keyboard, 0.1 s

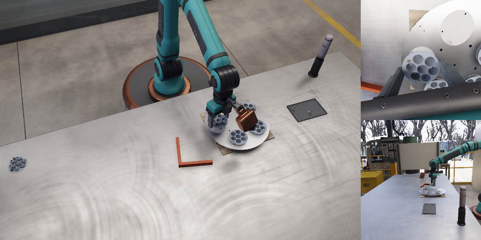R 153 974 783, -1 100 -2, 80 2 60, 74. Base. Camera 1046, 0 78 63, 100 0 0

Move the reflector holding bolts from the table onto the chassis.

> f2 s1 x6
